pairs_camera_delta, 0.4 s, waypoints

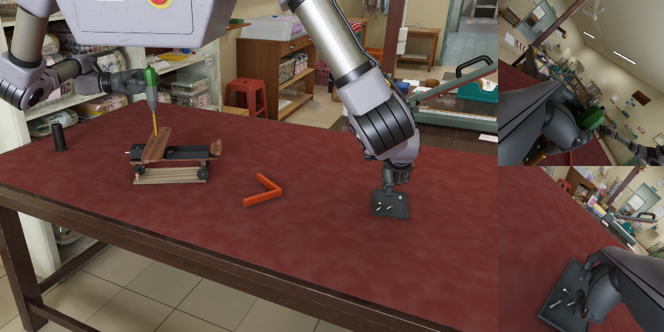R 393 76 1200, 1 90 43, 28 -41 87, 6, tips 15 32 108, 22 61 110, 5 44 74, -11 40 66, -27 38 59. L -299 -256 1273, 74 30 -60, -67 37 -64, 27, tips 15 -25 124, 22 -67 125, 5 -67 125, -13 -67 122, -31 -62 109. Base. Camera 1391, -1 -90 -43

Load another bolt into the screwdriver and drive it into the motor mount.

R: position x=+0 y=+12 z=+7 grip=+1 thumb thumb_x=+0 thumb_y=+0 thumb_z=+0 index index_x=+0 index_y=+0 index_z=+0 middle middle_x=+0 middle_y=+0 middle_z=-1 ring ring_x=+0 ring_y=+0 ring_z=+0 little little_x=+0 little_y=+0 little_z=+0 | L: position x=+10 y=-5 z=-3 rotation rx=+0.5 ry=+0.0 rz=+0.0 grip=-15 thumb thumb_x=+5 thumb_y=-33 thumb_z=-12 index index_x=-1 index_y=+19 index_z=-6 middle middle_x=+0 middle_y=+10 middle_z=-3 ring ring_x=-2 ring_y=+4 ring_z=-1 little little_x=+0 little_y=+0 little_z=+0
